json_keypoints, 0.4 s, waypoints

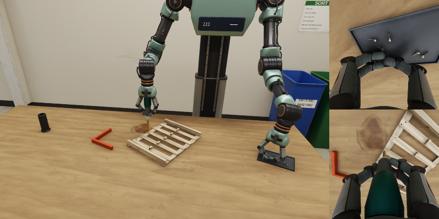R 366 -343 132, 1 -1 -100, -4 100 -1, 21, tips 0 -20 145, 12 19 146, -12 16 146. L 498 230 3, 10 -18 -98, 62 78 -8, 0, tips 0 8 129, 12 -7 129, -12 -6 131. Base. Camera 1306 -138 605, -90 -11 -43, -13 99 1
{"right": {"points": [365.0, -341.2, 252.3, 367.2, -363.2, 132.6, 365.6, -322.3, 132.1], "thumb": [0.0, -20.1, 145.1], "index": [11.5, 19.2, 146.1], "middle": [-11.5, 16.5, 145.8]}, "left": {"points": [485.7, 252.1, 120.8, 503.8, 237.9, 2.6, 491.5, 222.3, 4.3], "thumb": [0.0, 7.7, 129.2], "index": [11.5, -6.5, 129.4], "middle": [-11.5, -6.1, 130.7]}, "base": [0.0, 0.0, 0.000]}

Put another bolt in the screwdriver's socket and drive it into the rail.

{"right": {"points": [365.4, -341.8, 247.5, 366.9, -356.1, 127.6, 365.9, -329.7, 127.4], "thumb": [0.0, 3.1, 134.4], "index": [11.5, 1.8, 139.4], "middle": [-11.5, 0.7, 139.5]}, "left": {"points": [485.4, 252.3, 118.6, 503.5, 238.1, 0.4, 491.2, 222.5, 2.1], "thumb": [0.0, 3.3, 127.1], "index": [11.5, -3.3, 129.2], "middle": [-11.5, -1.7, 128.6]}, "base": [0.0, -0.1, 0.000]}
